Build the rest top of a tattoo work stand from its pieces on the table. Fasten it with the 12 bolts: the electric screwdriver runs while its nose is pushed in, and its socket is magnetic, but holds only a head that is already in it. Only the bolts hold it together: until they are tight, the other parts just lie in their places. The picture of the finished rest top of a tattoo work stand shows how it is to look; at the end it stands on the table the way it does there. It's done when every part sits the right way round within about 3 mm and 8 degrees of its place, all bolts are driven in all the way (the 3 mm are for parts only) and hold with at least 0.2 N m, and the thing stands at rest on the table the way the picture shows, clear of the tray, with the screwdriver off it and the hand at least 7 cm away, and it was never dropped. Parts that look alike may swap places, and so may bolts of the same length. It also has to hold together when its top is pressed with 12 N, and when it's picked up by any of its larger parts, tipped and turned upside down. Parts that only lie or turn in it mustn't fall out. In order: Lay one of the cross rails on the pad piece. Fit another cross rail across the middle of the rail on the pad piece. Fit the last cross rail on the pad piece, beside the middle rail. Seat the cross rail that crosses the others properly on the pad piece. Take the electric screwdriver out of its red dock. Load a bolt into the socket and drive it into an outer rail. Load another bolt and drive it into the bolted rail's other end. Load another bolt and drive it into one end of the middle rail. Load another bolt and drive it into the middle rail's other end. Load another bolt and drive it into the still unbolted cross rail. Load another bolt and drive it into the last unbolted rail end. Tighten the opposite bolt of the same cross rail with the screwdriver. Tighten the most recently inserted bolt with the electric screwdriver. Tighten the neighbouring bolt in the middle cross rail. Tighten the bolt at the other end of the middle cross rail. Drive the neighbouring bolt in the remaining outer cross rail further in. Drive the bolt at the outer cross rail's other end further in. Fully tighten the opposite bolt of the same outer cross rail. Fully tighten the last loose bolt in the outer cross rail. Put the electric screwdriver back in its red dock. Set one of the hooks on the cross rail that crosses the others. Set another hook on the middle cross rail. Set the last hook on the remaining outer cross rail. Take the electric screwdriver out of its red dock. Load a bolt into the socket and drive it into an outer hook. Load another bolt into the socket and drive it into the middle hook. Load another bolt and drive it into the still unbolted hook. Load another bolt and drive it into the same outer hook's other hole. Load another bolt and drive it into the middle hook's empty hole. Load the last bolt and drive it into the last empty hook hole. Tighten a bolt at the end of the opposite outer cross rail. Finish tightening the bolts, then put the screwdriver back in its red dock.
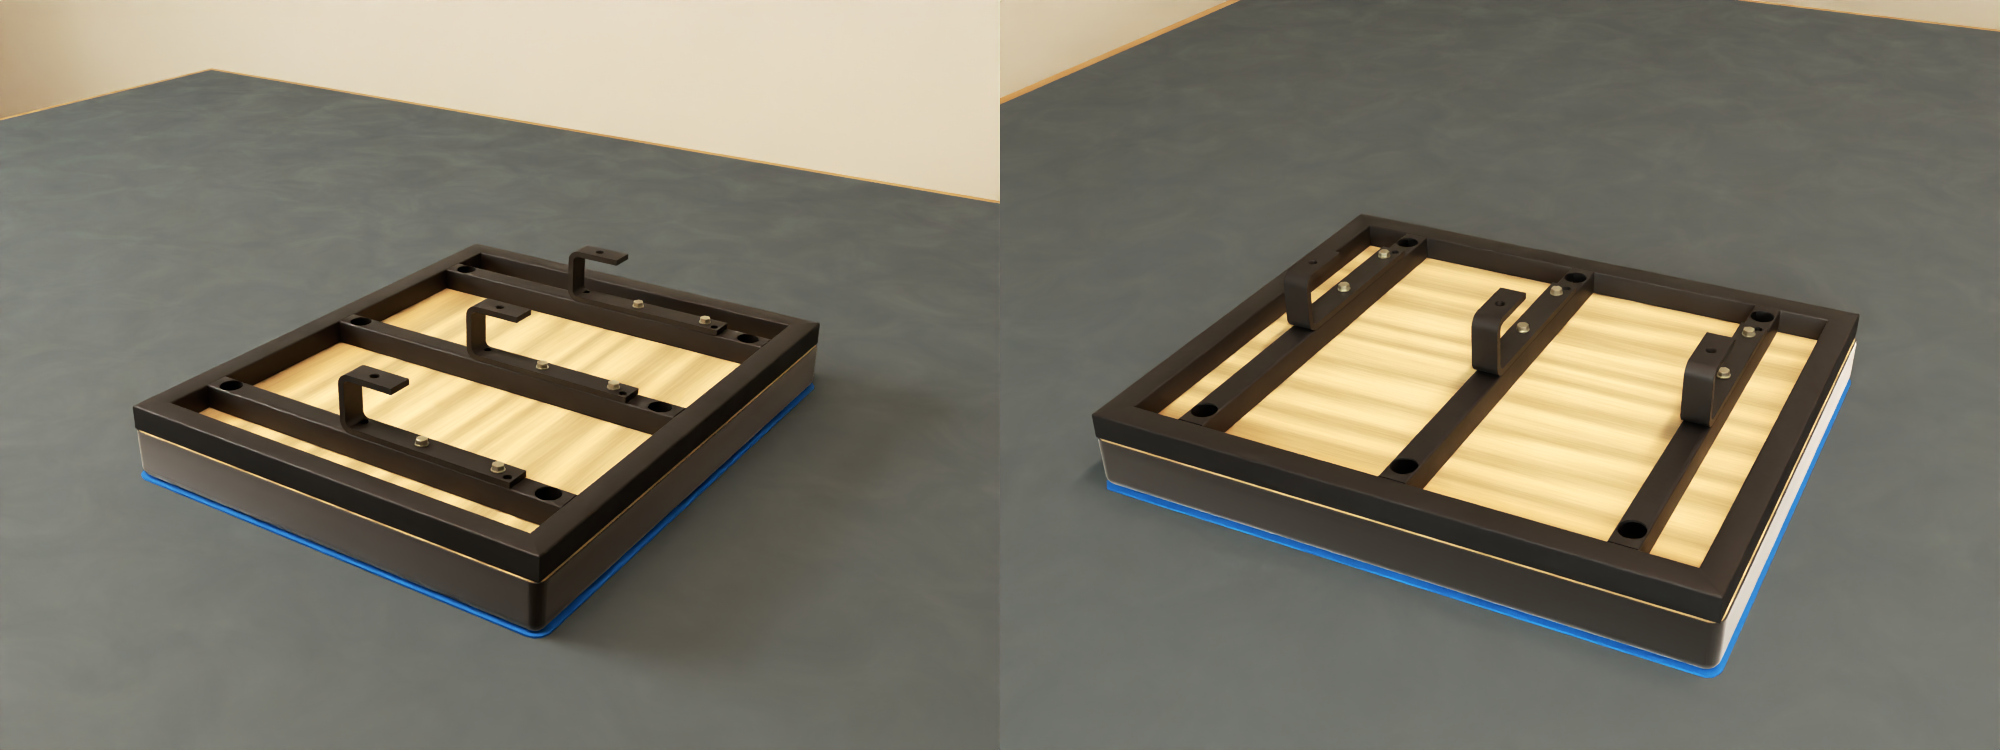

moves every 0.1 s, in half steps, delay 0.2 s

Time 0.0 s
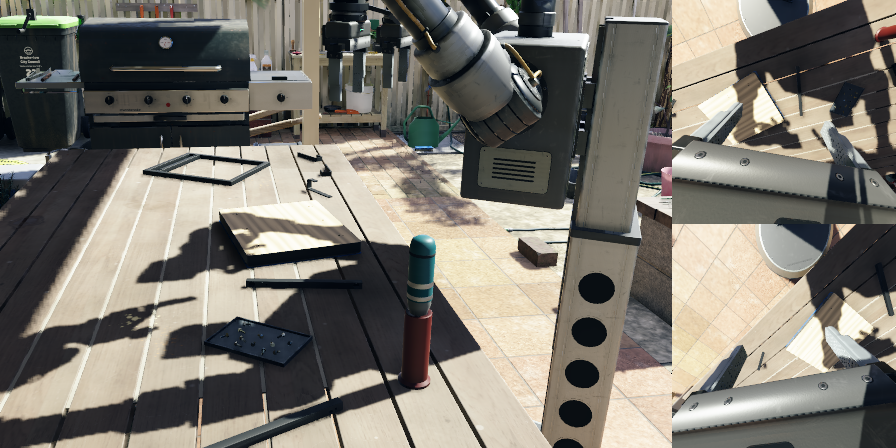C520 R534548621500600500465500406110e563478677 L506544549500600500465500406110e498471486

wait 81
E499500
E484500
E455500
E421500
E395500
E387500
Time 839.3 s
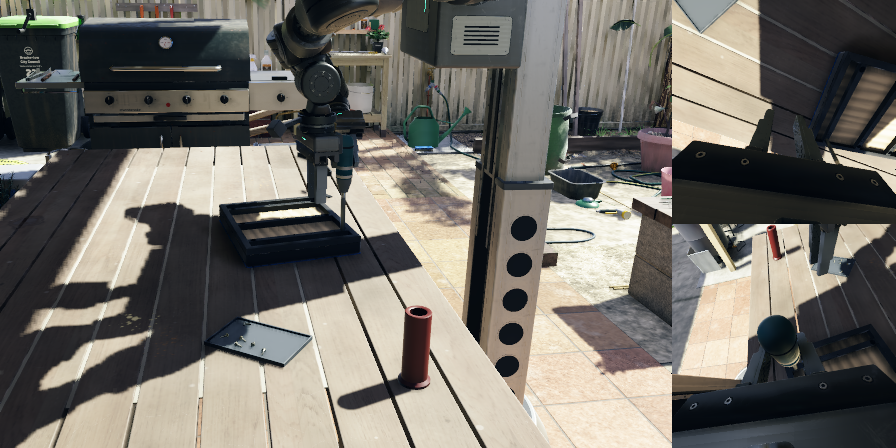C520 R506586583517564425402499478036e469533693 L493591540500600500465500594028e500497485

hold
hold
R500502500
R500500500
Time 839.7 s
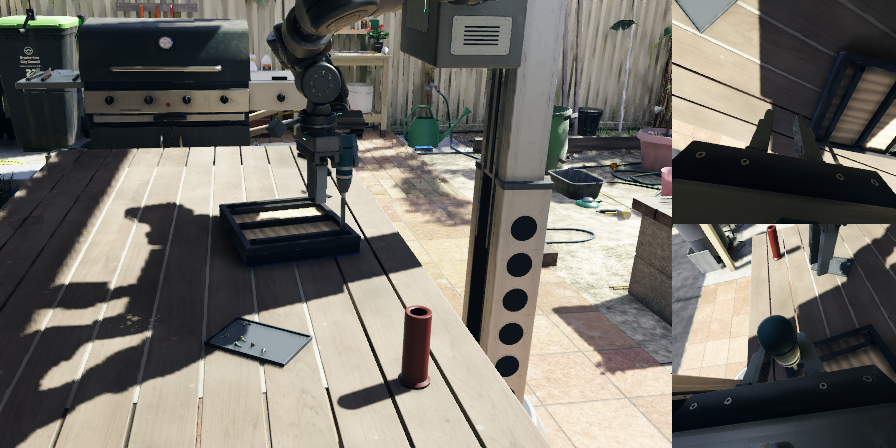C520 R506586583517564425402499478036e469533693 L493591540500600500465500594028e500497485

hold
hold
hold
hold
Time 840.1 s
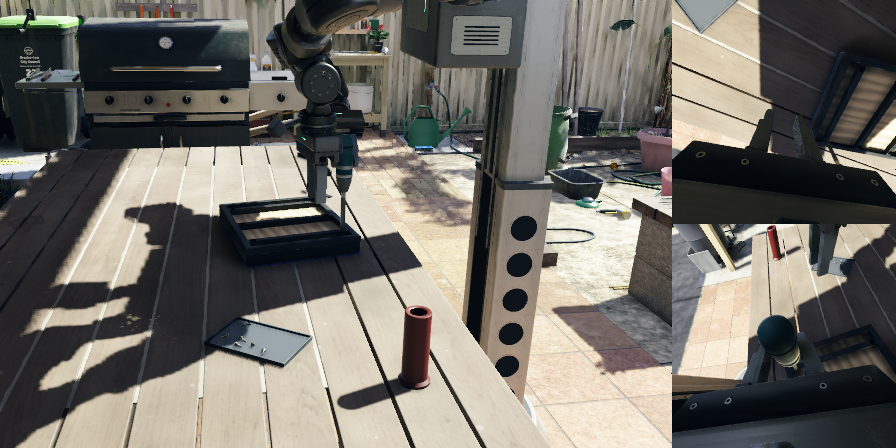C520 R506585583517564425402499478036e469533693 L493591540500600500465500594028e500497485

hold
hold
hold
hold
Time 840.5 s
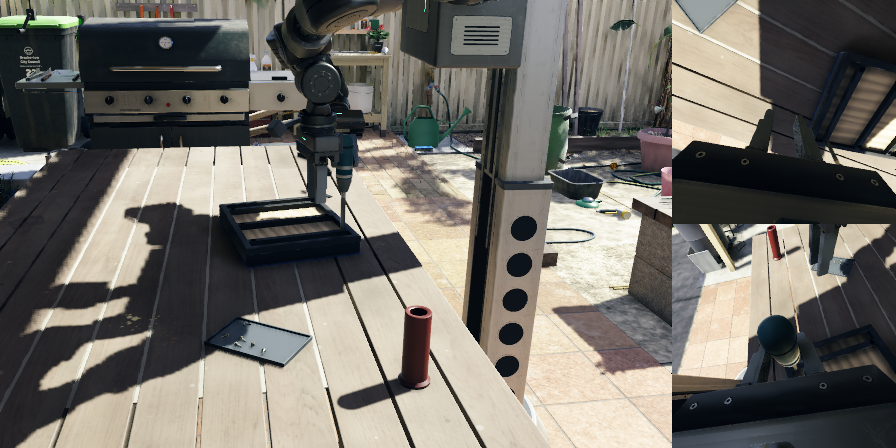C520 R506585583517564425402499478036e469533693 L493591540500600500465500594028e500497485

hold
R500500500
R502498500500492500500
R502494502500486500500
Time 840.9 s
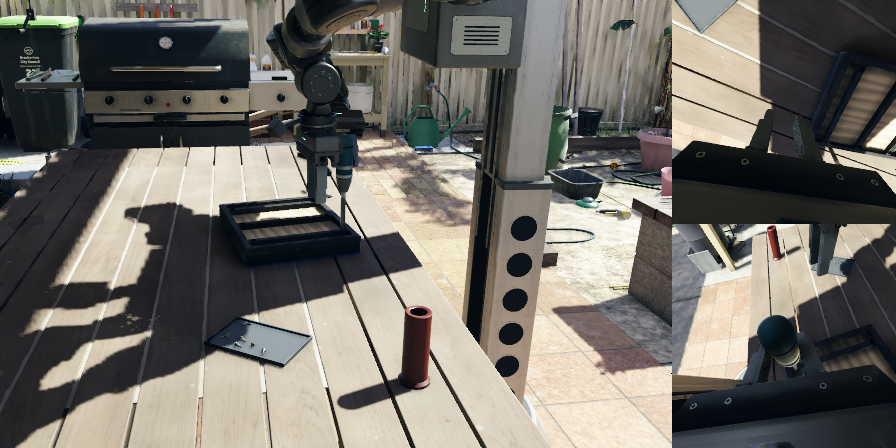C520 R506585583517564425402499478036e469533693 L493591540500600500465500594028e500497485

R500494502500488500500
hold
hold
hold
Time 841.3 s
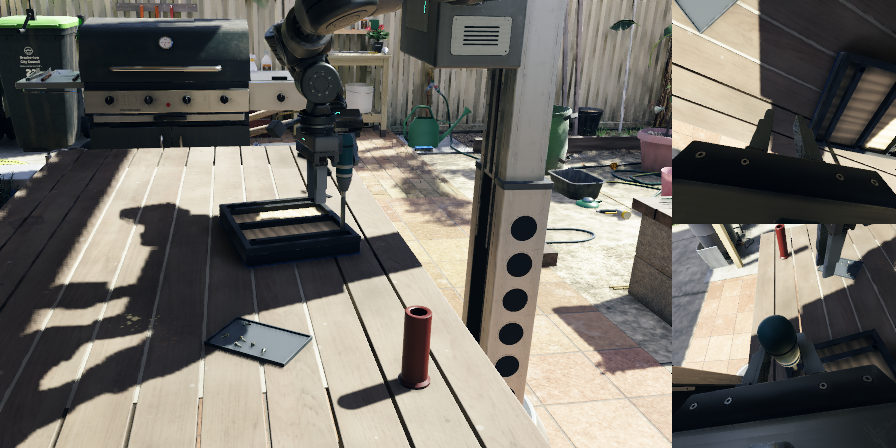C520 R506585583522564426404500471036e468531692 L493591540500600500465500594028e500497485

hold
R502500500
R500510500
R500516500
R500504502500502500500
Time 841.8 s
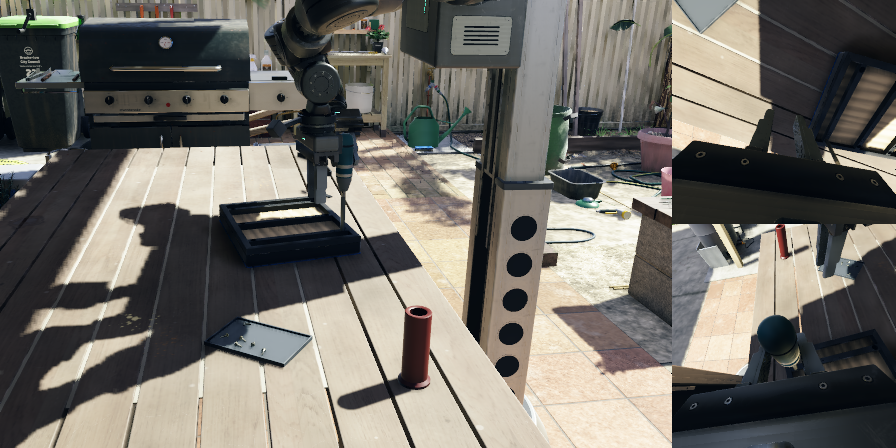C520 R507585583522564426404499471036e468531692 L493591540500600500465500594028e500497485

R500490502
R500488500
R500488500502502500500
hold
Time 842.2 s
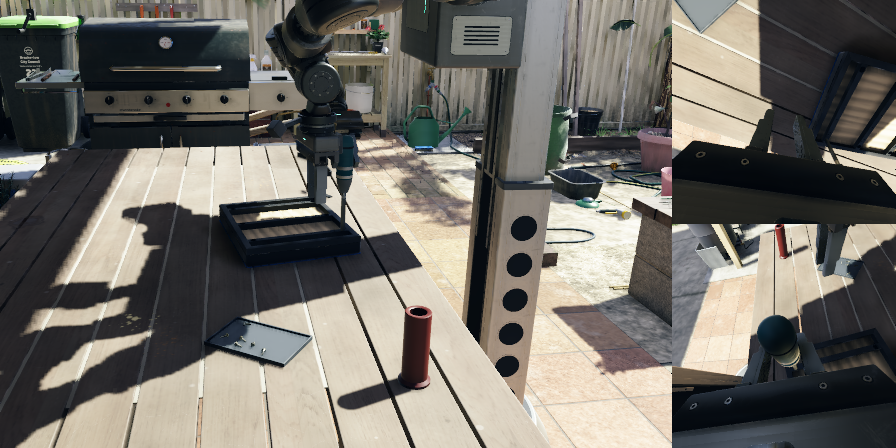C520 R506585583521564426404499472036e468531692 L493591540500600500465500594028e500497485

hold
hold
hold
hold
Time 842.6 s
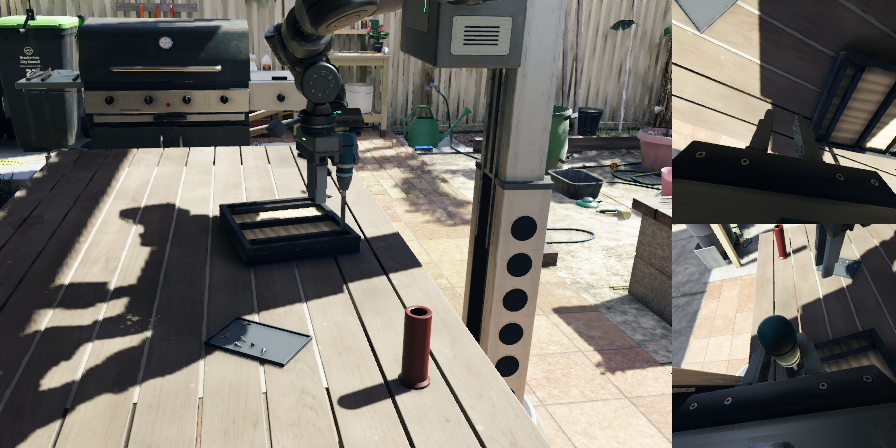C520 R507584583520564426404499473036e468531692 L493591540500600500465500594028e500497485

R500500500
R500510500500502500500
R500520500
R500508500
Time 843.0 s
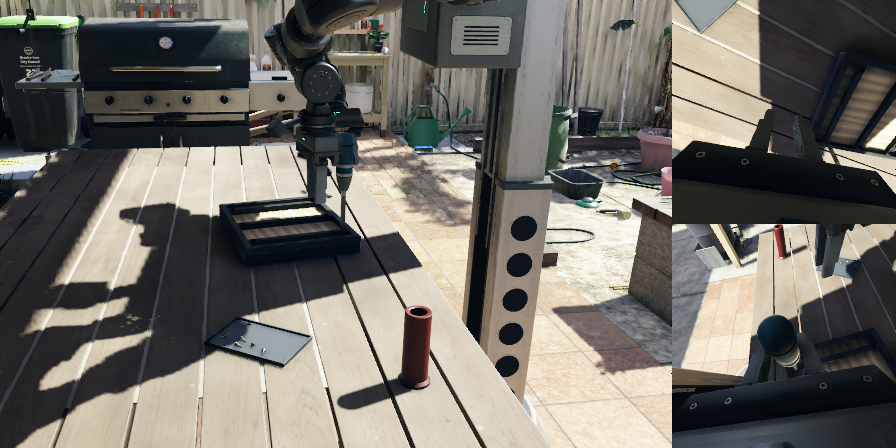C520 R506585583520564426404500473036e468532692 L493591540500600500465500594028e500497485

R500488502500502500500
R500486502
R500488500500502500500
hold
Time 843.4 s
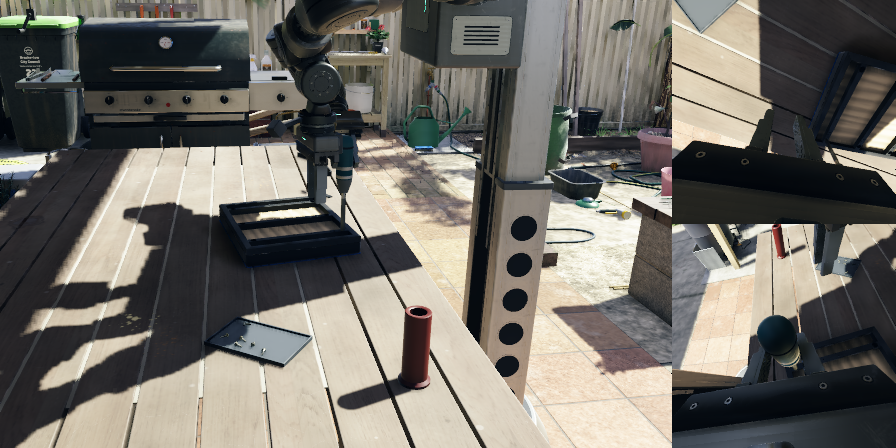C520 R507585583519564426403500475036e469532692 L493591540500600500465500594028e500497485

hold
hold
hold
hold
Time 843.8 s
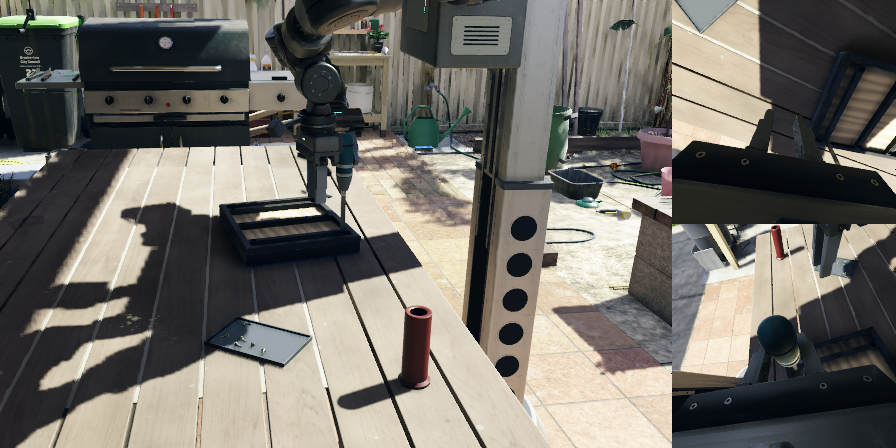C520 R506585583519564426403500475036e469532692 L493591540500600500465500594028e500497485

R500502502
R500512502500502500500
R500520500
R500506500
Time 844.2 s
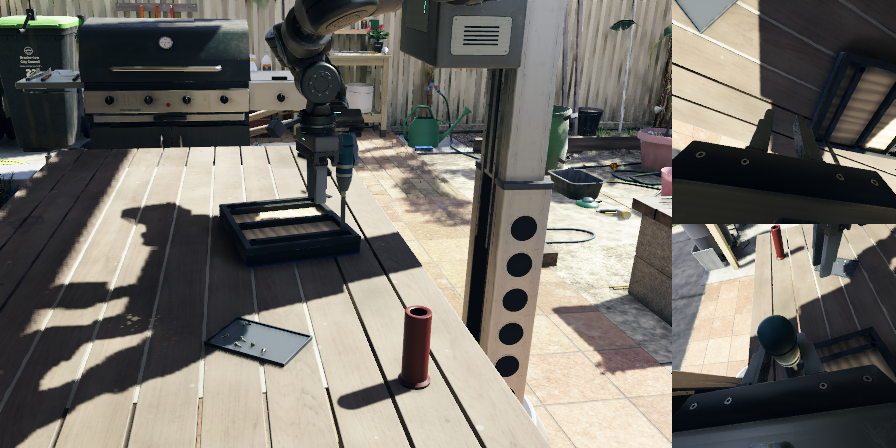C520 R506585583519564426403500475036e469533693 L493591540500600500465500594028e500497485

R498488502500502500500
R498488502
R498490500
hold
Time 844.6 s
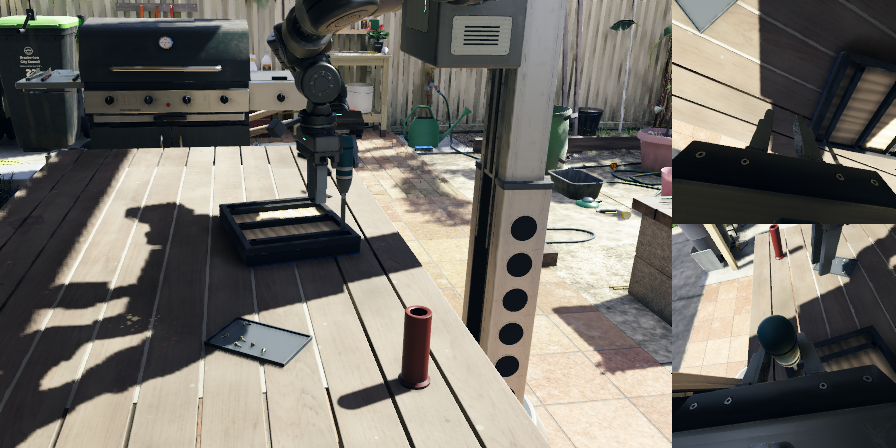C520 R506585583518564425403500477036e469533693 L493591540500600500465500594028e500497485

R502496502500502502500
hold
hold
hold
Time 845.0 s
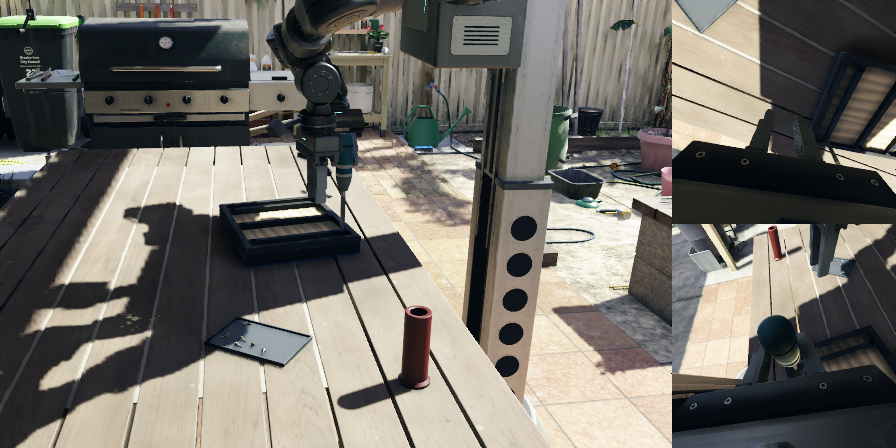C520 R506585583517564425403499478036e469533693 L493591540500600500465500594028e500497485

R500500500
R500510500
R498520500
R498510502500502500500
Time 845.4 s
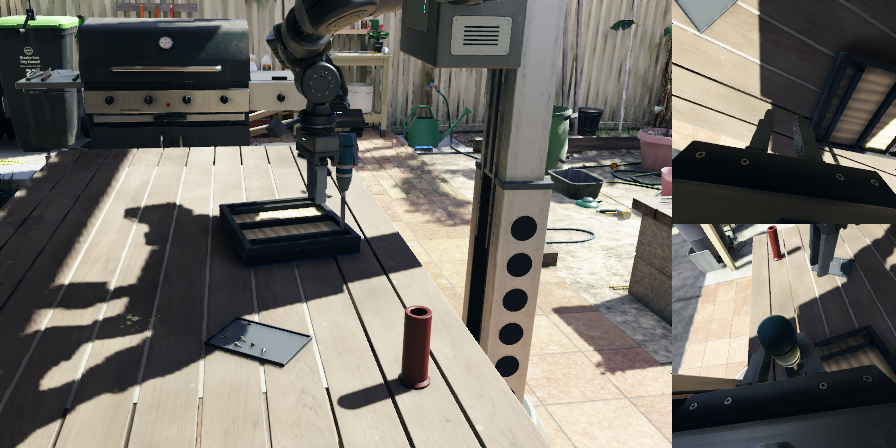C520 R506585583517564425403499478036e469533693 L493591540500600500465500594028e500497485

R498490502
R500486502
R500490500500502500500
R500494502500502502500
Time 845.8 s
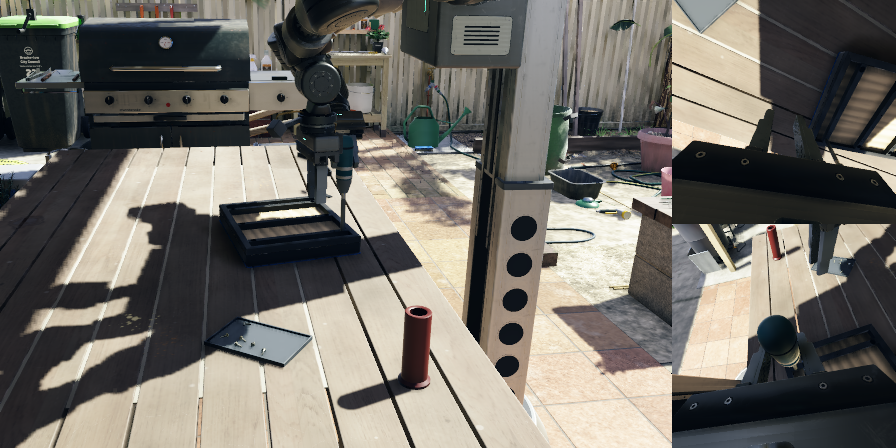C520 R506585583516564425402500478036e470534693 L493591540500600500465500594028e500497485

hold
hold
hold
R498498500
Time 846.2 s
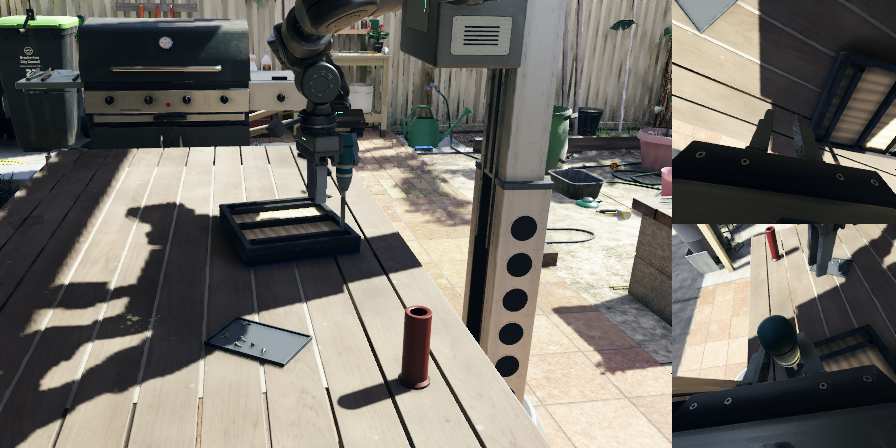C520 R506585583515564425402499479036e470534693 L493591540500600500465500594028e500497485

hold
R500508500
R500520502500502502500
R500510502
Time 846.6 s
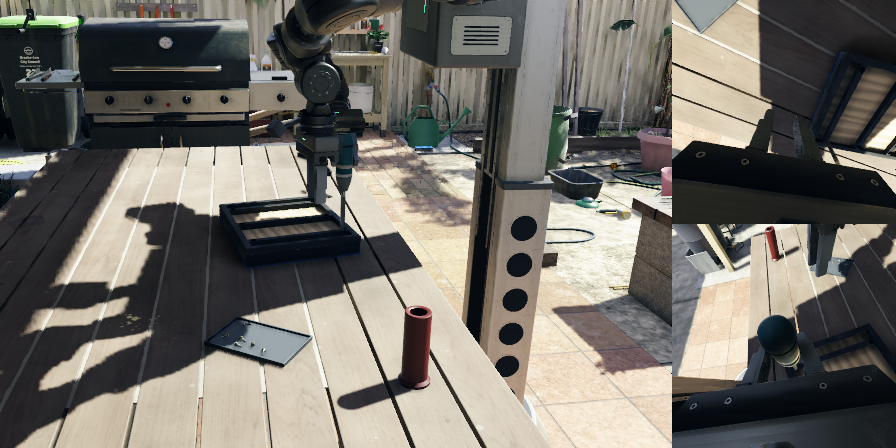C520 R506585583516564425402499479036e470534693 L493591540500600500465500594028e500497485

R498490502
R498486500502502500500e490484495
R498490500
R500494502500502502500
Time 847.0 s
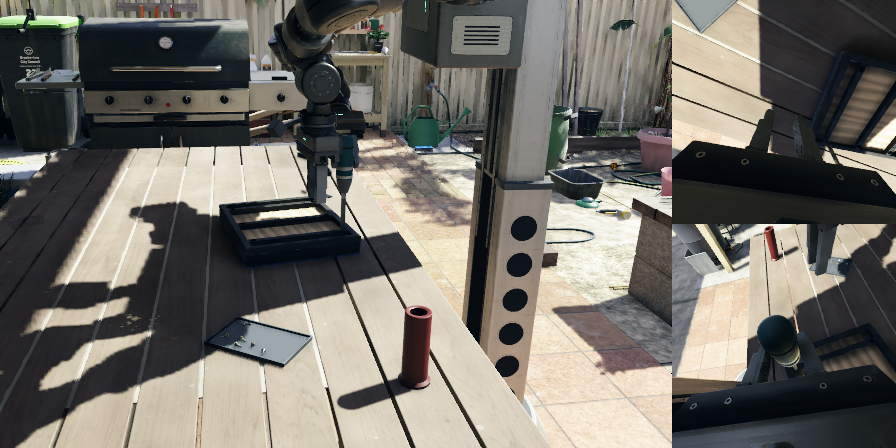C520 R506585583515564425402500480036e470534693 L493591540500600500465500594028e500497485

hold
R500498502
hold
hold
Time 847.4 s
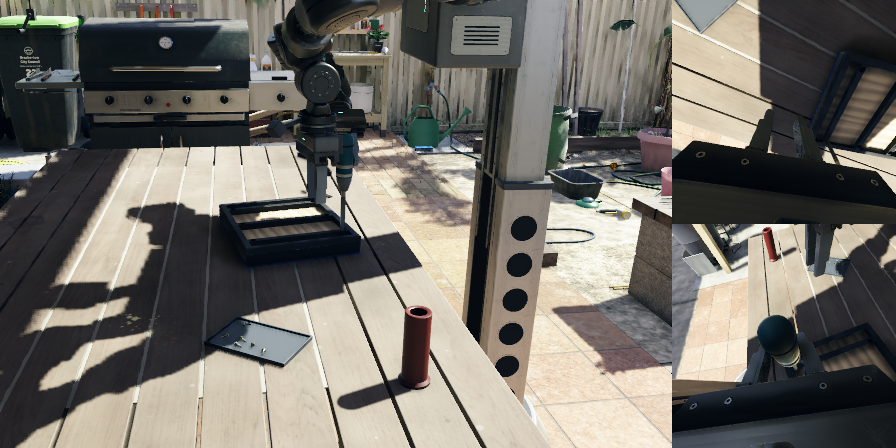C520 R506585583514564424402499481036e470534693 L493591540500600500465500594028e500497485

hold
R500508502
R500520502500502500500
R500512502
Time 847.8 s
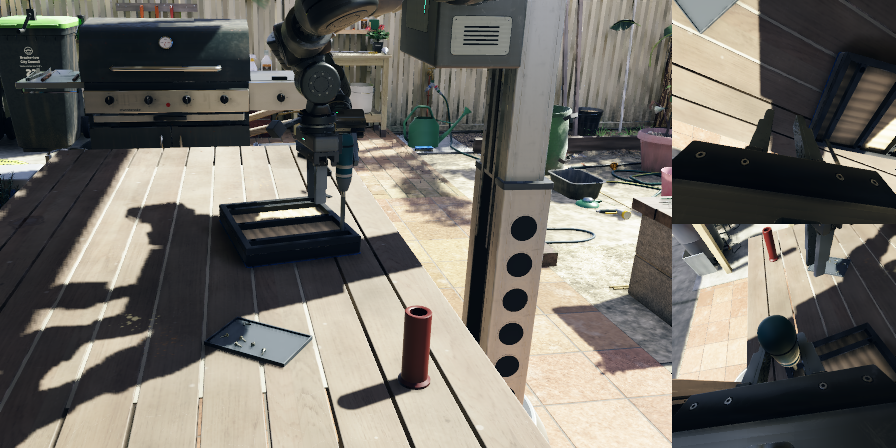C520 R506585583514564425402499481036e470534693 L493591540500600500465500594028e500497485

R500490502
R500484500502502502500
hold
R500494500500502500500
